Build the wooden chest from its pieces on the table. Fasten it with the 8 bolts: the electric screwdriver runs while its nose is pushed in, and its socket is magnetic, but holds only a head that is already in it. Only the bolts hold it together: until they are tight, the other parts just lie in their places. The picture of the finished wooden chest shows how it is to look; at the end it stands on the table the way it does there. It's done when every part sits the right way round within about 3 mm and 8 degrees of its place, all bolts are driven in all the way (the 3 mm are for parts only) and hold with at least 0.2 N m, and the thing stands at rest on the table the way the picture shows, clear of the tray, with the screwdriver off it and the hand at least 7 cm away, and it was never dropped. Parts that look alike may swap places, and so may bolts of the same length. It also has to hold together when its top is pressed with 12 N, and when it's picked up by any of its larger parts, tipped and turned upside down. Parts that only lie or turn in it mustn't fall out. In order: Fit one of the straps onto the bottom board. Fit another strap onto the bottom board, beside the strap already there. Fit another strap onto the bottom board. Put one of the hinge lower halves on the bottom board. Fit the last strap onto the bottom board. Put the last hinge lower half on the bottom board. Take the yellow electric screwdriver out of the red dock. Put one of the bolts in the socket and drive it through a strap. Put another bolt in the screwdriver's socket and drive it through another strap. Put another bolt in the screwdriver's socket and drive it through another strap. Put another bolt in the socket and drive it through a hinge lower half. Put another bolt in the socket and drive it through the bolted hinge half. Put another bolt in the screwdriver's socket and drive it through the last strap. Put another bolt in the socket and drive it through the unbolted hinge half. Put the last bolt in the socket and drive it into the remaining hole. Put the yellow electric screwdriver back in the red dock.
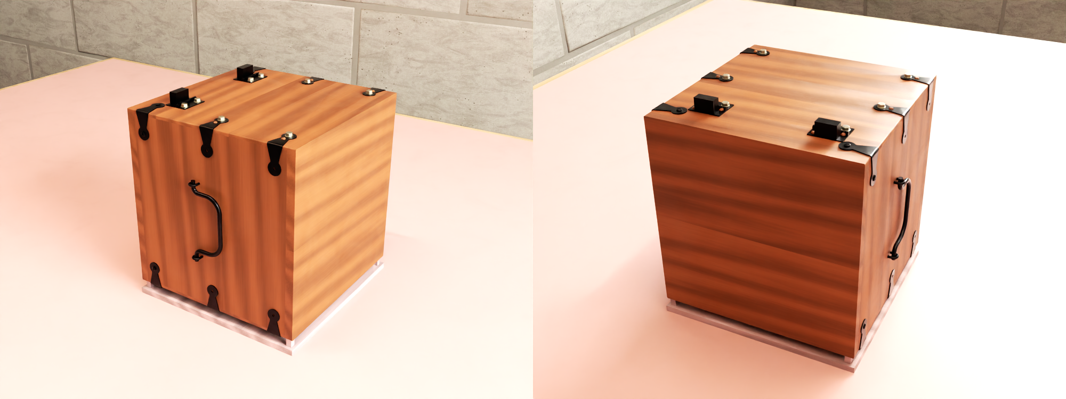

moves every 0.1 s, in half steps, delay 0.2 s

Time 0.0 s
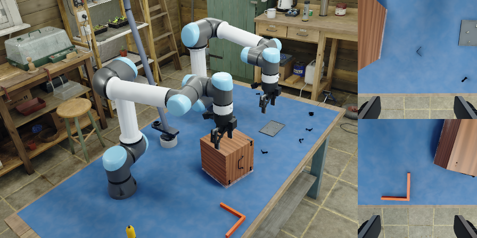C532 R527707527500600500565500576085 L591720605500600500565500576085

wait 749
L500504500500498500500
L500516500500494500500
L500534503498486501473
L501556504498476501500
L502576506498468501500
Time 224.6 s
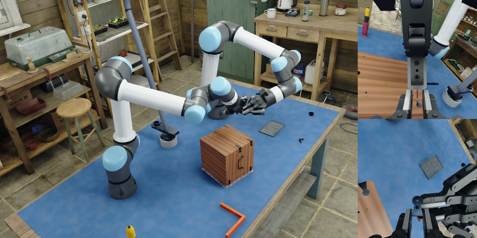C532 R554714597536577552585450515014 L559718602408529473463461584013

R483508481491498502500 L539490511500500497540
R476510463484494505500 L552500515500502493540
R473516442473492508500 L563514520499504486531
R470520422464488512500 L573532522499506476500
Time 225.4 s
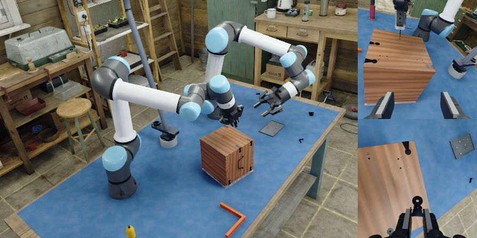C532 R544719577524593529586466537014 L582724609415547476459470586058

R473522405456484521500 L583570527500512457500
R475526421462486519500 L582570528502512456500
R479530440471488515500 L582570528502514456500
R485532464480492510500 L585570528502516456500
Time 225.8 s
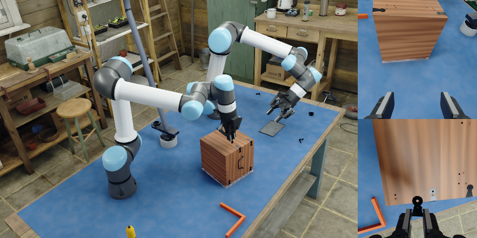C532 R538724556509600501583492555014 L600739615431570482460483590058

R492532483489496506500 L586568527504516456500
R496524495 L586568527504516456500
R497516500498500501500 L586568527504516456500
L587570529506516458500
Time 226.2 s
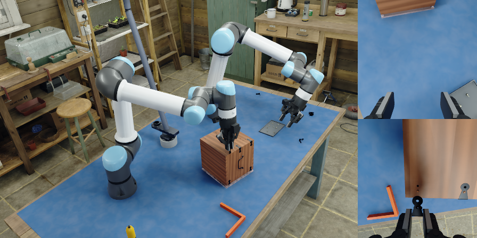C532 R535731549503599490580504559014 L619754621453588490467493594058

L586568527508516458500
R501500502 L578562526508516461500
L570554522506516465500
L551540517505510474500
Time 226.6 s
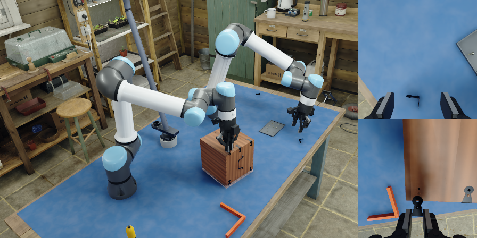C532 R535732549502599489580505559014 L638769627479598499478496597058

L531524511504506482500
L516512505503504490500
hold
hold
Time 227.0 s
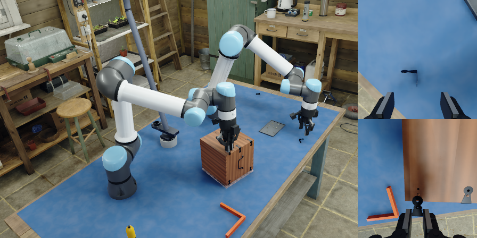C532 R535732549502599489580505559014 L648776630495600503484496599058

hold
hold
hold
hold
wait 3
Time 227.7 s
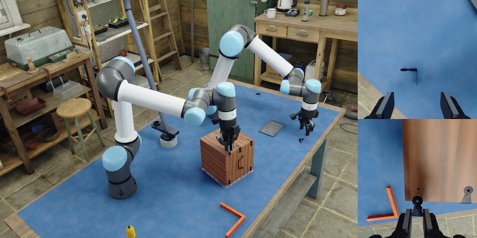C532 R535732549502599489580505559014 L648776630495600503484496599058

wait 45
R500502500
R498508501
R498514501
R497518502502500499500
R497520502
R498516504
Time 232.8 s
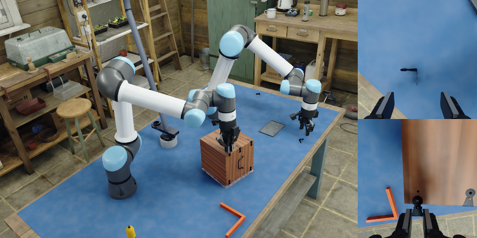C532 R535734550502599489580504559014 L648776630495600503484496599058

R500512503
R500508500
hold
hold
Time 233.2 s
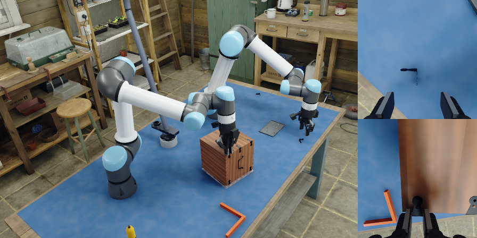C532 R534738550503599490580504559014 L648776630495600503484496599058

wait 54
R500502500
R500502500500500500514
R500502500500500500508
hold
hold
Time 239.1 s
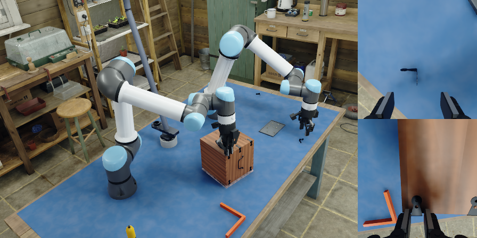C532 R534738550503599490580504559029 L648776630495600503484496599058

hold
hold
hold
hold
hold
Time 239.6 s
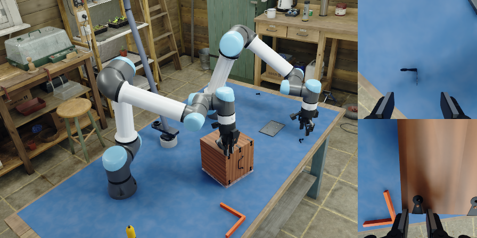C532 R534738550503599490580504559023 L648776630495600503484496599058

hold
hold
hold
hold
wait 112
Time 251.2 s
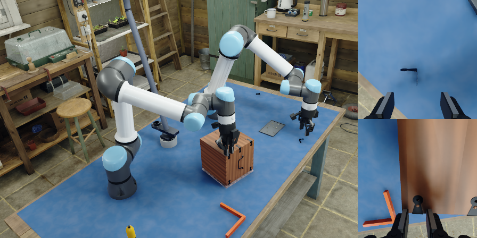C532 R534738550503599490580504559023 L648776630495600503484496599058

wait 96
L499500498500504500500
L499500498500510500500
L498500497498522501500
L496500495498538501500
L495500494498552501500
